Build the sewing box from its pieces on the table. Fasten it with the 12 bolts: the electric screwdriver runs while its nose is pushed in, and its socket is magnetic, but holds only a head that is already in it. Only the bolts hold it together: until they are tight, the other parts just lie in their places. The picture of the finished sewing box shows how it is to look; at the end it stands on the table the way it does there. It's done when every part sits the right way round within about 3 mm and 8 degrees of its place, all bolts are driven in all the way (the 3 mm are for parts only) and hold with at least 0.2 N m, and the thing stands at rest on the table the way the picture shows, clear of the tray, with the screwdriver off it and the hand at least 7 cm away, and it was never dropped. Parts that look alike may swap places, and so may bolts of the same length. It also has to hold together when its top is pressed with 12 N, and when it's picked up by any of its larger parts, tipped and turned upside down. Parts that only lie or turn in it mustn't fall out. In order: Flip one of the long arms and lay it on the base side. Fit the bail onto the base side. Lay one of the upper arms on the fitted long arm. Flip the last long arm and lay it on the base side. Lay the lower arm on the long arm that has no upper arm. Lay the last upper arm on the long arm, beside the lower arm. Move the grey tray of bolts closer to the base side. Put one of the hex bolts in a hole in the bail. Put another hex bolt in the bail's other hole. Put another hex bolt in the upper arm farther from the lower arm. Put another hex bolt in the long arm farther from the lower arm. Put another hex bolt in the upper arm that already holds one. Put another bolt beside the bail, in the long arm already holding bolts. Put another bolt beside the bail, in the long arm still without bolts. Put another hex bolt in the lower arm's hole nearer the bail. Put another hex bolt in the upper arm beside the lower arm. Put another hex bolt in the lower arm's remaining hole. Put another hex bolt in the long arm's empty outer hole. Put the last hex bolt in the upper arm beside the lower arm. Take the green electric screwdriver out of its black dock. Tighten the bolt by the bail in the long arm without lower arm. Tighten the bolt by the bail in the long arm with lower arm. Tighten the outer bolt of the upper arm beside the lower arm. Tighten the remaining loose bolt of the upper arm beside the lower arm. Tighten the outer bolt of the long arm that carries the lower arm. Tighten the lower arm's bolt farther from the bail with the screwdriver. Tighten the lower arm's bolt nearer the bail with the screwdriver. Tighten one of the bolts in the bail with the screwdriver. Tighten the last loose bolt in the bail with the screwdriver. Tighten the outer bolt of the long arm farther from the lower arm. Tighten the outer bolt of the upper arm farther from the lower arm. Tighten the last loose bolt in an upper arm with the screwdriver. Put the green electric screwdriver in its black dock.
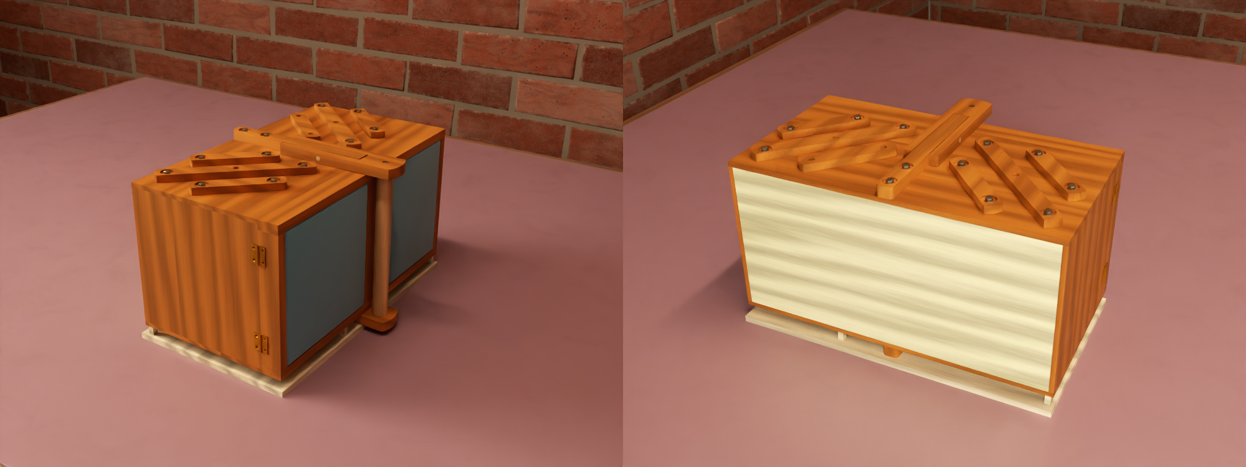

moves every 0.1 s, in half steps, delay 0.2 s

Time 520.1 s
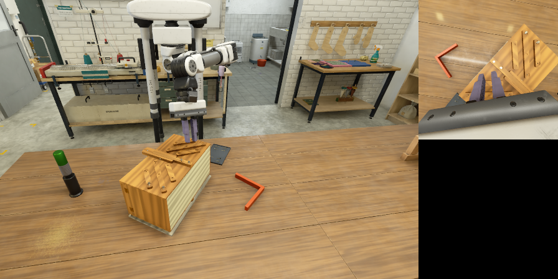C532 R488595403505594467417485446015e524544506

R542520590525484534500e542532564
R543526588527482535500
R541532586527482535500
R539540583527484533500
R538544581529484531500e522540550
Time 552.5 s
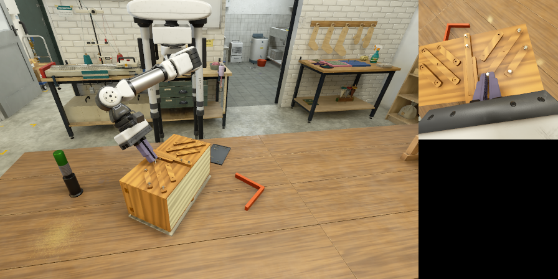C532 R455608390553582480464500407006e479545472

hold
hold
hold
hold
R500500500500500500515
R500500500500500500506
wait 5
R500494500
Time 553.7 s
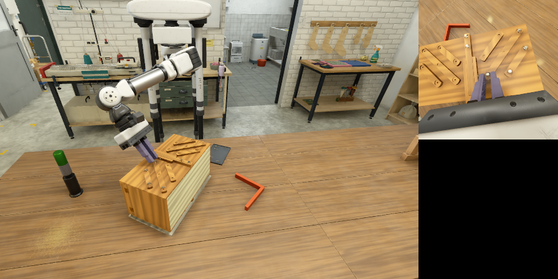C532 R455608390553582480464500407012e479545472

R500486500
R507476509
R516468525
R530458541
R542452553502500502503
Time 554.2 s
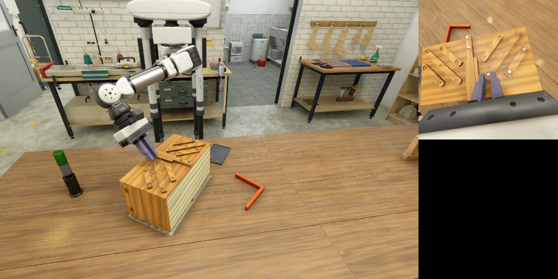C532 R456604391553582480464500407012e482542474

R552460565507500509500e573458550
R559472574510500516500
R562482579513500522500
R562490581518502529500e591494574
R564500581519502533500
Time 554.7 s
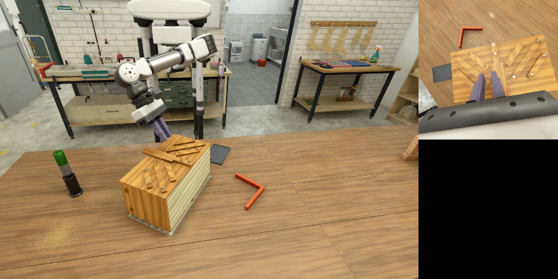C532 R468594408546587483463501407015e502534488

R566508580521502536500
R566516578520502538500e580530580
R563518577520502538500
R563522577520502538500
R563530575520504540500
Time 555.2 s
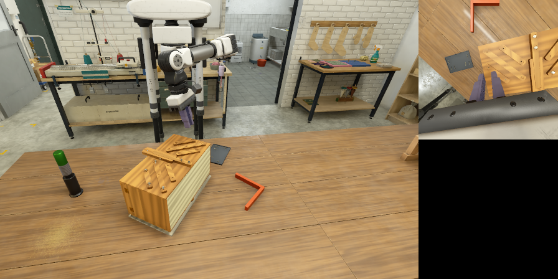C532 R486595429516599497460504408015e524539510

R559538572520504540500e547556572
R555542574518502537500
R553548571519502535500
R552554569518504537500
R550560565518504537500
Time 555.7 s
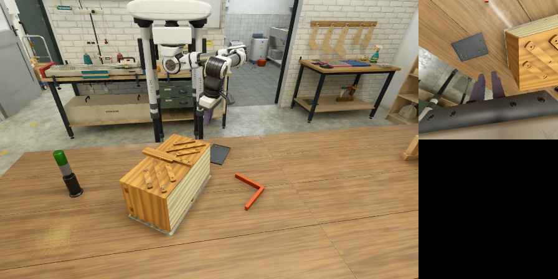C532 R501604449482597514456505410015e537554529

R549564561518502537500e512564538
R546572554516502537500e506542525
R541578547516502537500e502540512
R536580540515502533500e498544502
R531586535512502526500e495540493
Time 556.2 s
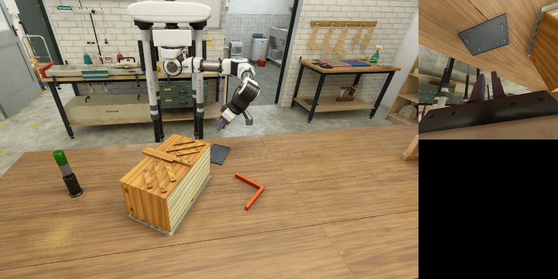C532 R514622465450582529452502412015e540570538

R523584530509502520500e493536491
R517578523506502513500e491540492
R512560516e490534496
R509540509e490522498
R503522505e490512500
